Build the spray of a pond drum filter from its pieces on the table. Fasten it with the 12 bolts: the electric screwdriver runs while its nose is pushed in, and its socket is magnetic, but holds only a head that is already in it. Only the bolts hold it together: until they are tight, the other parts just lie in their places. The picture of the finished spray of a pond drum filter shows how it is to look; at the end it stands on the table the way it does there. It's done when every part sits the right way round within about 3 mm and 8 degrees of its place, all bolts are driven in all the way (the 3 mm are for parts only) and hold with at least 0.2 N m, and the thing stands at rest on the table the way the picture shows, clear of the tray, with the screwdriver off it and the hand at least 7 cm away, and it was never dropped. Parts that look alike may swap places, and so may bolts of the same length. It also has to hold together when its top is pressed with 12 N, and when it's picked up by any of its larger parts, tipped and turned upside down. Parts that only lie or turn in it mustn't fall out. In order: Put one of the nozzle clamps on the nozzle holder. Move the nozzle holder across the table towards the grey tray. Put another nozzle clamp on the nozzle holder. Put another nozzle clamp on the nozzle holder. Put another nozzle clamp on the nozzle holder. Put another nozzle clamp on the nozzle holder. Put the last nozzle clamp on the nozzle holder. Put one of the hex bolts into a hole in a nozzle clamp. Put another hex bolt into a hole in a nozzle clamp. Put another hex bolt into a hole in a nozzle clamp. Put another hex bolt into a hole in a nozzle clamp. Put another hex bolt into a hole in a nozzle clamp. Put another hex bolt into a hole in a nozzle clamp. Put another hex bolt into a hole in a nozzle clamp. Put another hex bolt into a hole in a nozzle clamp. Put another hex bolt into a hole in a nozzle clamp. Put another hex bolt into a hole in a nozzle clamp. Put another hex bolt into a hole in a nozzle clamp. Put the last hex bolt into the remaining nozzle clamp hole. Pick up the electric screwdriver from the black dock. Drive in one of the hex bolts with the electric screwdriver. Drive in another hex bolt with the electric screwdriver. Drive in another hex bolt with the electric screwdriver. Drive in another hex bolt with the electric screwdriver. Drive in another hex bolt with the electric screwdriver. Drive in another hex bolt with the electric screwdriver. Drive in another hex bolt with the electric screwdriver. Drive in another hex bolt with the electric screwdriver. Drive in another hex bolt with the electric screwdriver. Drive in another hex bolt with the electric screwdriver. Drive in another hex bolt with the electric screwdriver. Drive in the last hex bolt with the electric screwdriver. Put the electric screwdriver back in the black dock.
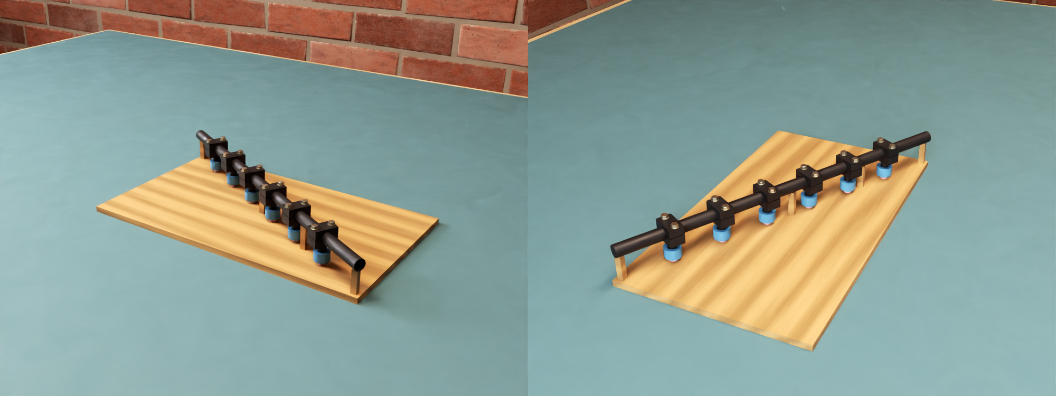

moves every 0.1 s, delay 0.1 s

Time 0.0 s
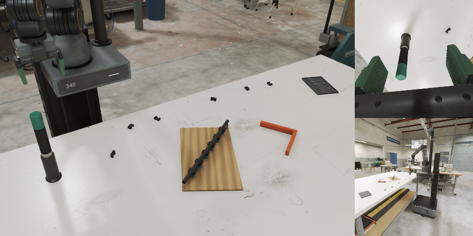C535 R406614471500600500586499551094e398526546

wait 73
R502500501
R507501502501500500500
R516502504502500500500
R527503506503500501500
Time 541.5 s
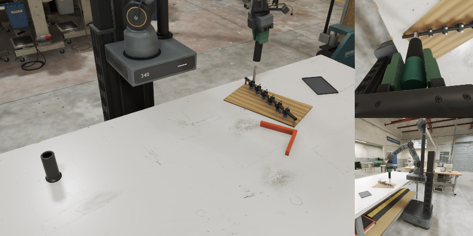C535 R584629577516598507537501407031e505535580

hold
R499505500
R500504500
hold
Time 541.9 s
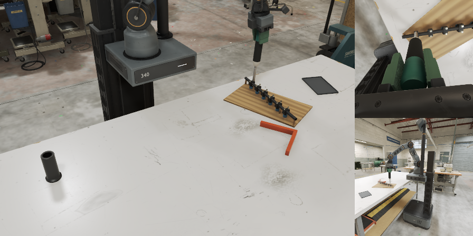C535 R584629577516599507538501408031e505535580

R500504500
hold
hold
hold
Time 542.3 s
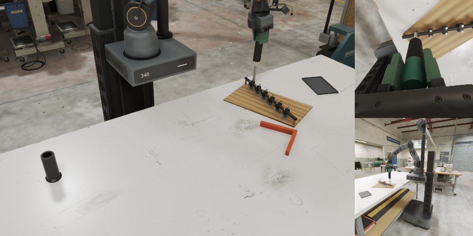C535 R585629577515599507537501407031e505535580

hold
hold
hold
hold
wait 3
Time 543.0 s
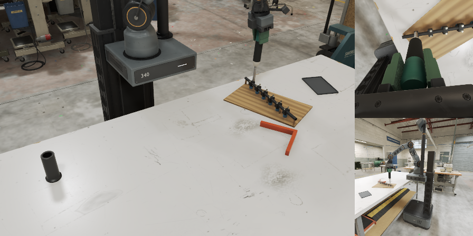C535 R585629577515599507537501407031e505535580

hold
R500503500
R500501500
R500500499
R500500498501500501500
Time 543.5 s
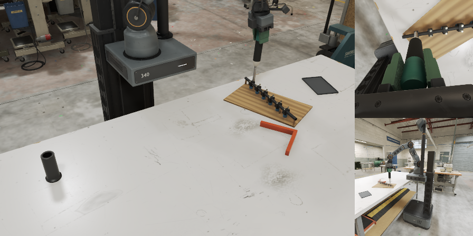C535 R585629577515599507537501407031e505535580

R502500493504500502500
R505502487509500504500
R507503481512500505500
R508505480513500505500
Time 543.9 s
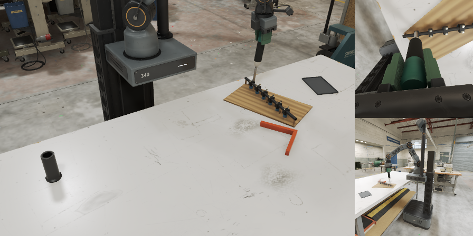C535 R586629573511598517537511408031e507537578

R508506480513500505500
R508507479513500505500
R507508481512501505500
R505506486509501503500
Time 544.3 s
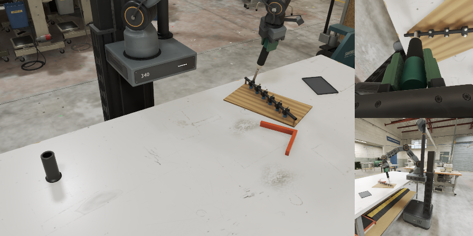C535 R590631564503593536536533413031e515544569

R502502492505500502500
R501497497
R500493500
R499490502498500499500
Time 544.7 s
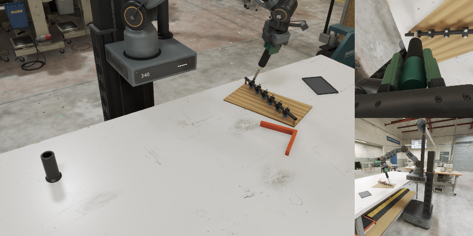C535 R591631561501591542534539415031e519549565

R497490504494500497500
R494488508488500495500
R491487511484500494500
R490488512482500493500
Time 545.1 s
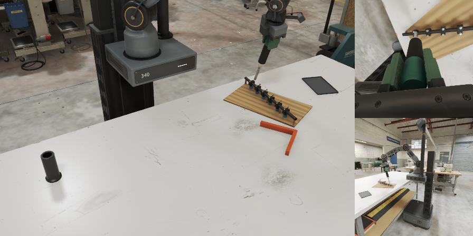C535 R589627563507595530536525410031e514544569

R490491511484500493500
R493494509489500495500
R496496505494500498500
R498498502497500499500
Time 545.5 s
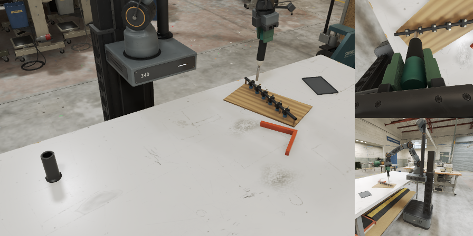C535 R586624568515598509537503407031e505536577

R499499501
hold
hold
hold
hold
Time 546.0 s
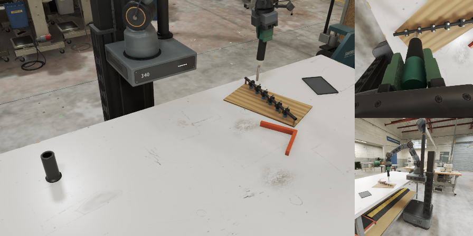C535 R586624568516598507537501407031e504535577

R499499500499500500500
hold
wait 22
R500499499
R499500495
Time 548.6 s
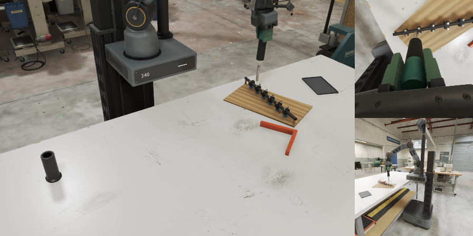C535 R585624568516599507537500407031e504535578

R498501492
R497502491501500500500
R498502493
hold
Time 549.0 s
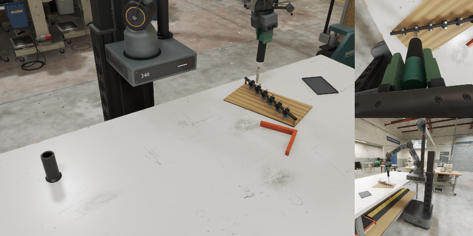C535 R585624565516598507537501407031e504535576

R500500499
R500500500
R500501500
R500500500
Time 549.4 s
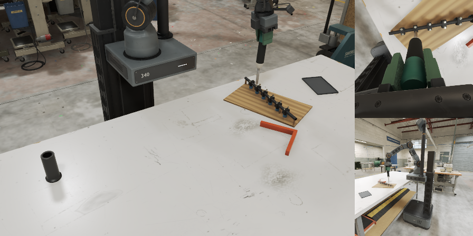C535 R585625564516598507537501407031e504535576

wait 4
R500499500
R500500500
R500501500
R499501500
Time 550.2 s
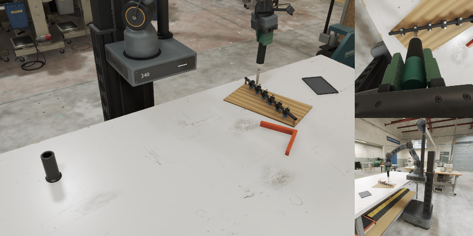C535 R585626564516598507537501407031e504535576

R499501500
R499501500
R500501500
R500499500
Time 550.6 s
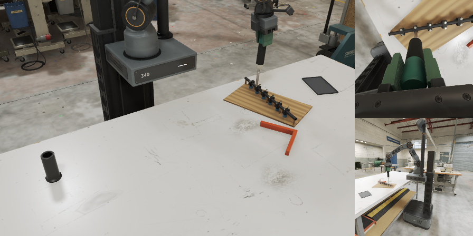C535 R585626565516598507537501407031e505536576

hold
hold
hold
hold
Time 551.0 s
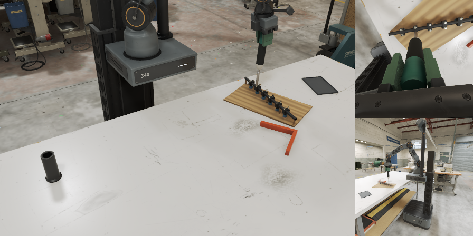C535 R585626565516598507537501407031e505536576

hold
hold
R499500500
R499502500
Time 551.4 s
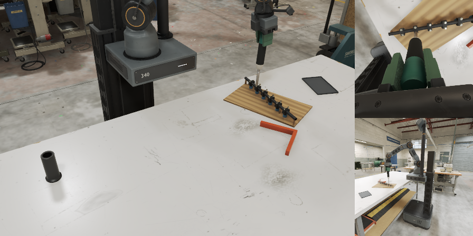C535 R585626565516598507537501407031e505536576

R499504500
R500504500
R500504500
hold
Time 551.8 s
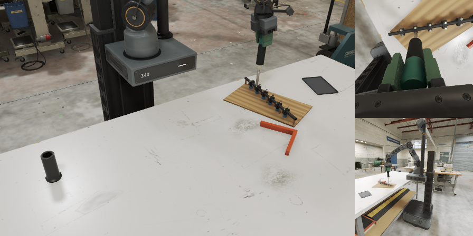C535 R585627565516598507537501407031e505536576

hold
R500502500
hold
hold
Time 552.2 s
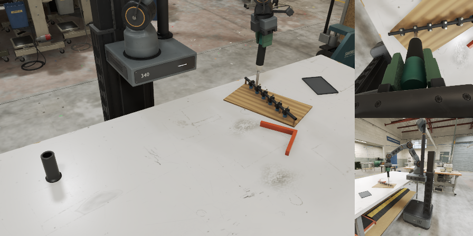C535 R585627565516598507537501407031e505536576

hold
hold
R500503500
R500504500
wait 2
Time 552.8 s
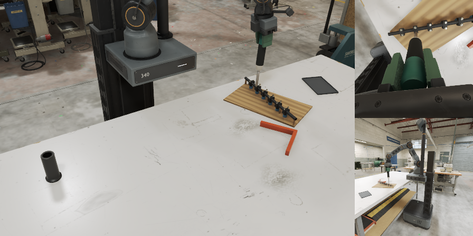C535 R585628564516598507537501407031e505536576

R500504500
hold
R500504500
hold
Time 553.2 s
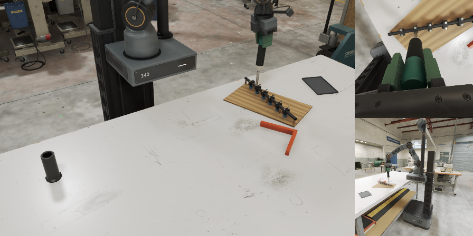C535 R585628564516598507537501407031e505536576

hold
hold
hold
hold
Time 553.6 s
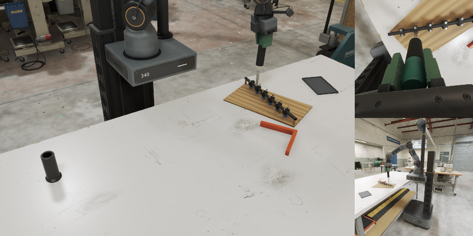C535 R585628564516598507537501407031e505536576

hold
hold
R500504500
hold
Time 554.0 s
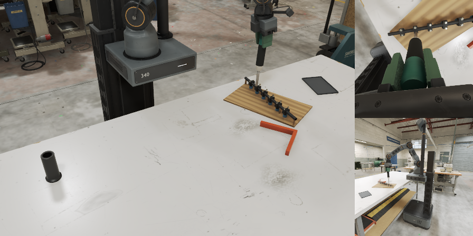C535 R585628564516598507537501407031e505536576

R500504500
hold
R500505500
hold
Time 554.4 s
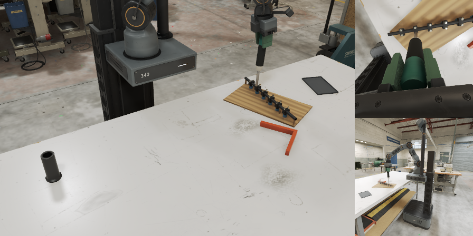C535 R585628564516598507537501407031e506536576

hold
hold
hold
hold
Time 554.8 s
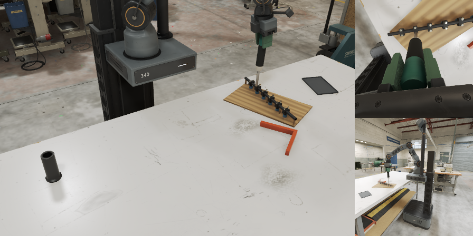C535 R585628564516598507537501407031e506536576

R500505500
hold
hold
hold
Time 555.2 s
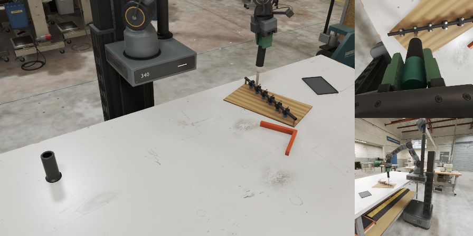C535 R585629564516598507537501407031e506536576

hold
hold
hold
hold
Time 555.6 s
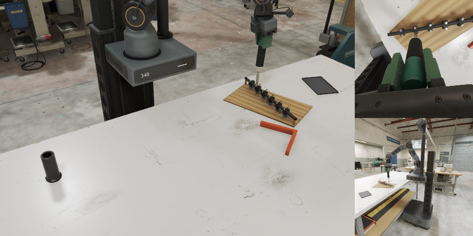C535 R585629564516598507537501407031e506536576

R500505500
hold
hold
hold
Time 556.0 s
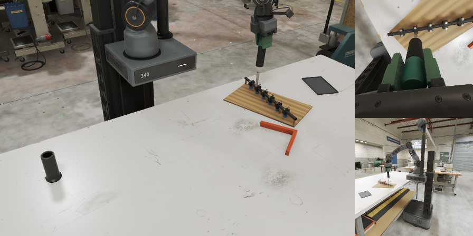C535 R585629564516598507537501407031e506536576

hold
hold
R500505500
hold
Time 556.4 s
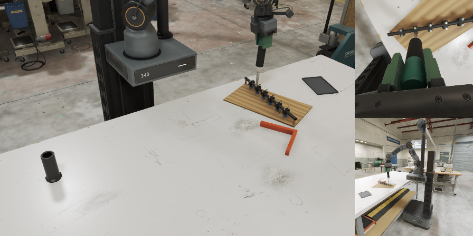C535 R585629564516598507537501407031e506536576

hold
hold
hold
hold
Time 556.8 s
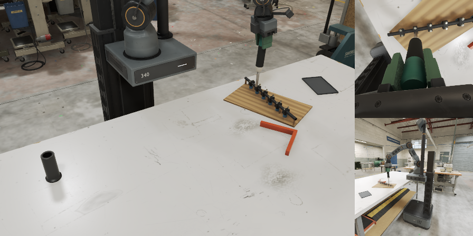C535 R585629564516598507537501407031e506536576

hold
R500505500
hold
hold
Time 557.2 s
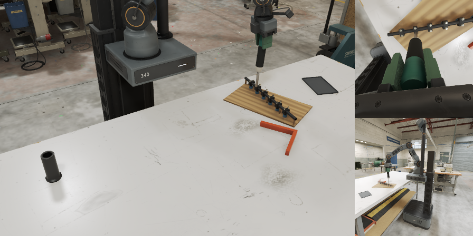C535 R585629564516598507537501407031e506536576

hold
hold
hold
hold
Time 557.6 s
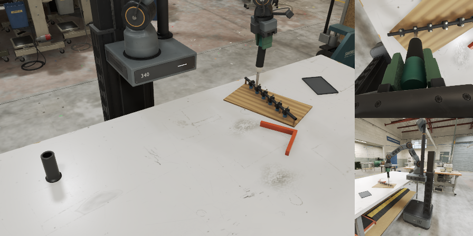C535 R585629564516598507537501407031e506536576

hold
hold
hold
hold
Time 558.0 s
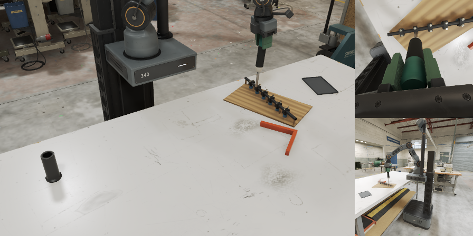C535 R585629564516598507538501407031e506536576

hold
R500505500
hold
hold
